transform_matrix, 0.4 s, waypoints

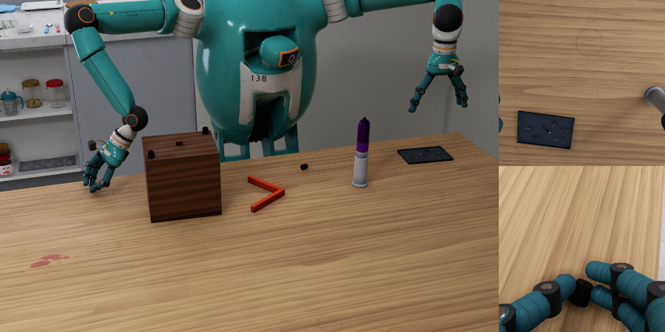R 257 -572 787, -3 -59 -81, -93 -29 24, 9, tips 0 -13 146, 12 11 145, -12 13 147. L 491 361 1012, 0 1 -100, 0 -100 -1, 126, tips 0 75 145, 12 -74 147, -12 -74 147. Base. Camera 1937 -558 1650, -86 23 -45, 26 96 -1
right matrix: 0.374 -0.927 -0.026 0.257 -0.754 -0.288 -0.590 -0.572 0.540 0.240 -0.807 0.787; gripper: 0.009; thumb: 0.000 -0.013 0.146; index: 0.012 0.011 0.145; middle: -0.012 0.013 0.147
left matrix: 1.000 -0.001 0.002 0.491 -0.001 -1.000 0.007 0.361 0.001 -0.007 -1.000 1.012; gripper: 0.126; thumb: 0.000 0.075 0.145; index: 0.012 -0.074 0.147; middle: -0.012 -0.074 0.147
base: 0.000 0.000 0.000

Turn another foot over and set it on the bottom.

right matrix: 0.378 -0.925 -0.034 0.258 -0.582 -0.209 -0.786 -0.564 0.720 0.317 -0.617 0.786; gripper: 0.000; thumb: 0.000 -0.011 0.145; index: 0.012 0.012 0.145; middle: -0.012 0.009 0.145
left matrix: 1.000 0.003 0.004 0.491 0.003 -1.000 0.005 0.361 0.004 -0.005 -1.000 1.012
